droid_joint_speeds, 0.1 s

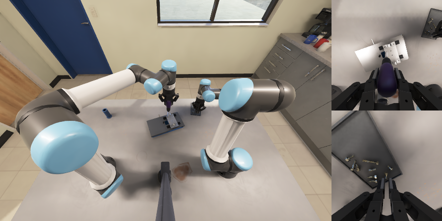R joints -3 16 117 121 89 -143, 514 -300 805, -23 4 -97, -63 -77 12, 8. L joints 37 10 91 102 90 37, 423 -29 1029, 1 -1 -100, 0 -100 1, 34. Camera -86 -1 1616, 60 -1 -80, -1 -100 0

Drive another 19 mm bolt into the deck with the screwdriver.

[0.01, 0.05, 0.03, 0.08, 0.00, 0.01, 0.89, 0.00, 0.00, 0.02, 0.02, 0.00, 0.00, 0.71]
